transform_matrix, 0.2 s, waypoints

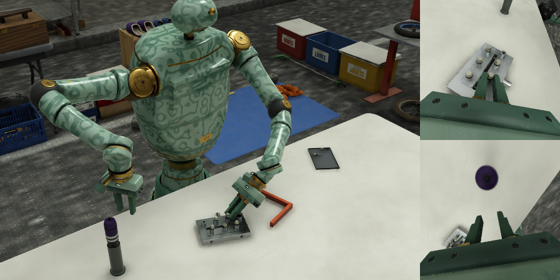R 328 -489 194, 0 0 -100, -90 -44 0, 32. L 450 -166 51, -15 -76 -64, -98 18 2, 13. Base. Camera 1303 -1056 1132, -62 58 -54, 69 72 -1
right matrix: 0.442 -0.897 0.005 0.328 -0.897 -0.442 0.001 -0.489 0.001 -0.005 -1.000 0.194; gripper: 0.032
left matrix: -0.101 -0.984 -0.147 0.450 -0.631 0.178 -0.755 -0.166 0.769 0.016 -0.639 0.051; gripper: 0.013
base: 0.000 0.000 0.000

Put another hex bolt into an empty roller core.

left matrix: -0.101 -0.984 -0.147 0.450 -0.631 0.178 -0.755 -0.167 0.769 0.016 -0.639 0.050; gripper: 0.000
